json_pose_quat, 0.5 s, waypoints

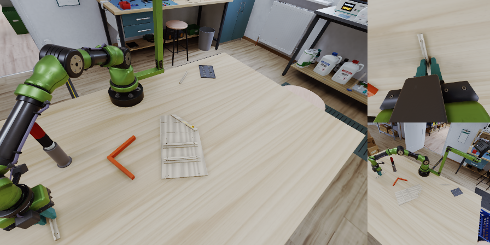R 402 -415 21, 0 0 -100, 4 -100 0, 14. Camera 703 -203 584, -50 44 -74, 59 80 8
{"arm": {"position": [0.402, -0.415, 0.021], "rotation": [0.001, -1.000, -0.020, -0.001], "gripper": 0.014}}

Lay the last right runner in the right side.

{"arm": {"position": [0.402, -0.415, 0.019], "rotation": [0.001, -1.000, -0.022, -0.002], "gripper": 0.000}}
